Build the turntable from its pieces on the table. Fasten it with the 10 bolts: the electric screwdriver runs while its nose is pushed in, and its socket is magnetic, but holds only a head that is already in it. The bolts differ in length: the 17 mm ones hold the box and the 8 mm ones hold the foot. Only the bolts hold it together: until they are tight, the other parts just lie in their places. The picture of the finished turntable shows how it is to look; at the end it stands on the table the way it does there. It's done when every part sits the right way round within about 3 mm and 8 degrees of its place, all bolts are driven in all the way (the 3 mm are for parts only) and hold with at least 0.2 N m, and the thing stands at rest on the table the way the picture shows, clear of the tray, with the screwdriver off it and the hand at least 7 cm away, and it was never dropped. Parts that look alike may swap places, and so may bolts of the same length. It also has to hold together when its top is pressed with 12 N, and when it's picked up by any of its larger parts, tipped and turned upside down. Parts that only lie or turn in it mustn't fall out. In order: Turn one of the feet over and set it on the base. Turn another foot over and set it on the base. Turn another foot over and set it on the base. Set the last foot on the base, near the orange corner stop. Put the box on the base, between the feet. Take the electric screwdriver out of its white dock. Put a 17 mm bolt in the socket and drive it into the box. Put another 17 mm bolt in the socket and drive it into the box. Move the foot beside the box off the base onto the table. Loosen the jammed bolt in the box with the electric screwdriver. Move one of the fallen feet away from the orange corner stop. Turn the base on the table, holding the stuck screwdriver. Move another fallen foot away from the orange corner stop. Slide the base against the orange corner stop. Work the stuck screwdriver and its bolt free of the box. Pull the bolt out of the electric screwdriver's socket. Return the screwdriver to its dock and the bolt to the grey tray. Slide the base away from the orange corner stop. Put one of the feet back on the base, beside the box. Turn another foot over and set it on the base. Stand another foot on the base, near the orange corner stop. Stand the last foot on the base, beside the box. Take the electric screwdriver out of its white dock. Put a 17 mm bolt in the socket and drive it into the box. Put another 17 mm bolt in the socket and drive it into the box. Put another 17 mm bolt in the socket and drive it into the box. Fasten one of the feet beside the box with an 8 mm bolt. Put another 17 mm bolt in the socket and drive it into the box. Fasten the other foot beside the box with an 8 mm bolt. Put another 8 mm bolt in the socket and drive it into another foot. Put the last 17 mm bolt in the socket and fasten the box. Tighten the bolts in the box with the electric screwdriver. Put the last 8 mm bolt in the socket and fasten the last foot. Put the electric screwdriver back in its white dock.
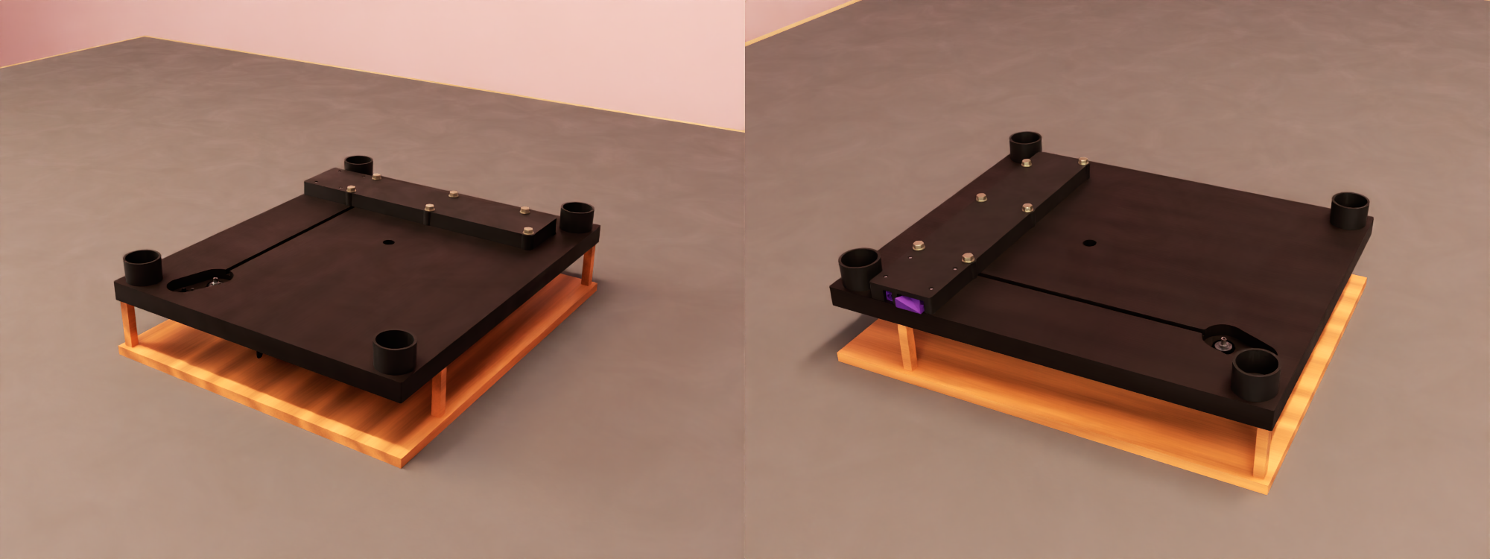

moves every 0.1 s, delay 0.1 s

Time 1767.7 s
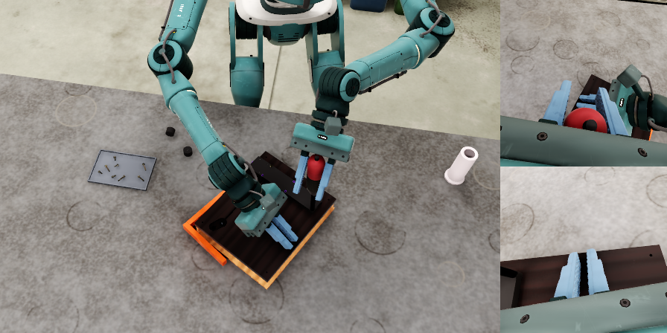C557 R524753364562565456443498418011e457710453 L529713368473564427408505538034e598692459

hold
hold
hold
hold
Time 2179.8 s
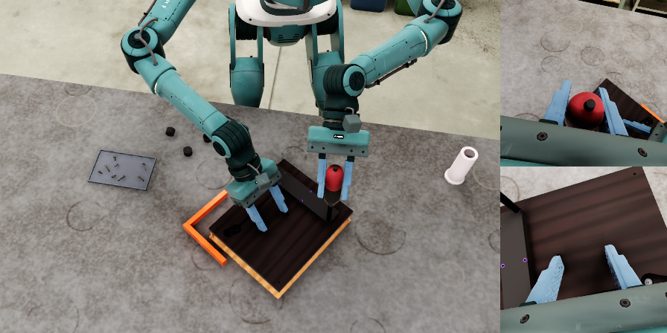C557 R515753378541580456428498430056e442704456 L541710365491563423402507518034e599683459

L500503497
hold
hold
hold
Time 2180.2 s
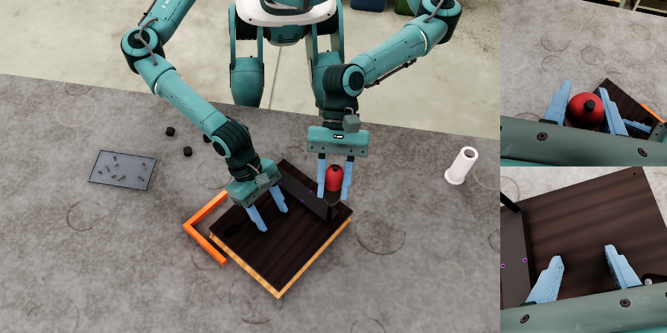C557 R515753378541580456428498430056e442704456 L541709365491563423402507517034e599683459

hold
L499503496
L499503494500500500500
L499504493
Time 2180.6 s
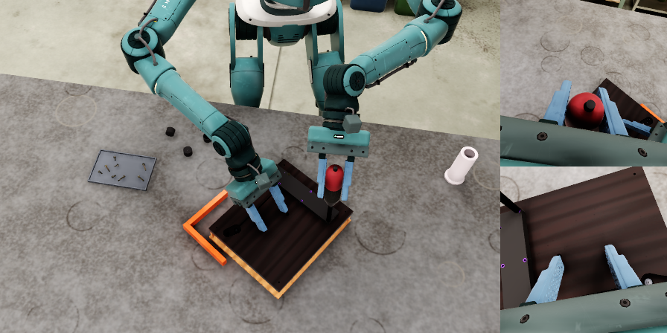C557 R515753378541580456428498430056e442704456 L541709365491563423402507518034e598683459

L499504492500500501500
L500504491500500501500
L501504491501501501500
hold
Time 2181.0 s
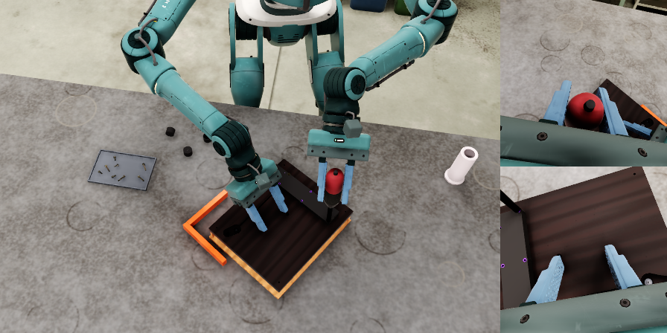C557 R515753378541580456428498430056e442704456 L541710363490565424402506518034e596684459

L501503494500500501500
L502503494
hold
L502504496500500500500
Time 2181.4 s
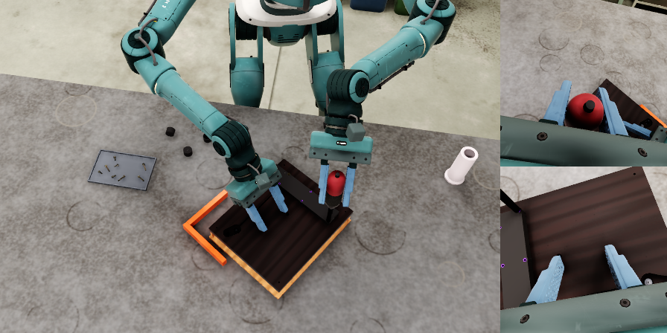C557 R515753378541580456428498430056e442704456 L541710362489565425402504518033e596684459

L502504496
L503504496
L503503495499500500500
L503503495500500500500
